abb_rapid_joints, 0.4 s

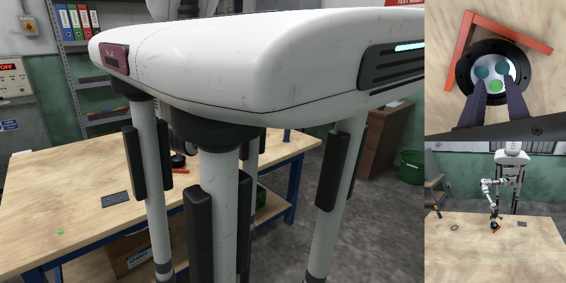R joints 68 99 -113 104 -90 68 -50, 696 -187 66, -1 -7 -100, 100 -10 0, 24. Torso joints 674. Base. Camera -355 295 678, 76 -50 -42, -56 -83 -2
MoveAbsJ [68.2,98.7,-113.2,103.8,-90.1,68.2,-49.9], vmax, fine, tool0;
g_MoveTo 24.5;
Set_torso [674.3];
Set_base [0.0,0.0,0.0];

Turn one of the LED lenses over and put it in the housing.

MoveAbsJ [69.4,98.7,-111.9,103.7,-88.3,68.0,-51.7], vmax, fine, tool0;
g_MoveTo 12.5;
Set_base [0.1,0.1,0.0];
